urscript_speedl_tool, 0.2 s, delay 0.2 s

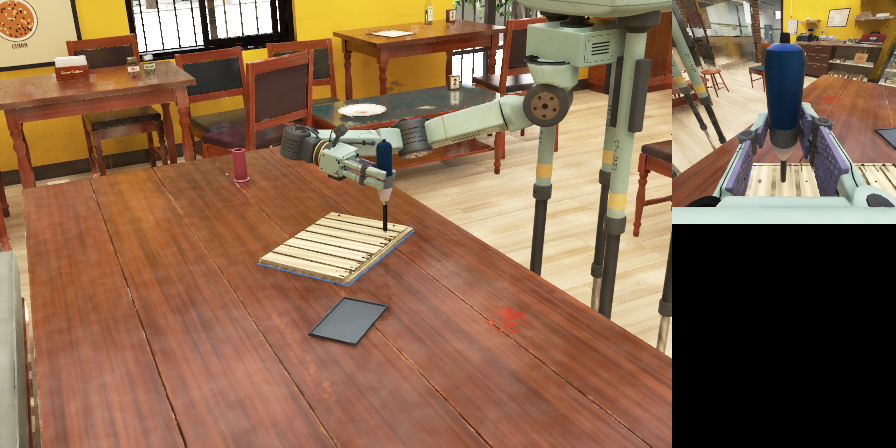R 81 533 1525, 83 20 -52, -53 -1 -85, 37. Base. Camera 690, -2 39 92, 100 5 0

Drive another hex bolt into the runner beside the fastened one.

speedl(in_tool([-0.003, 0.000, 0.000, 0.00, 0.00, 0.00]), a=5)
rq_move(213)
set_base([0.000, 0.000, 0.00])
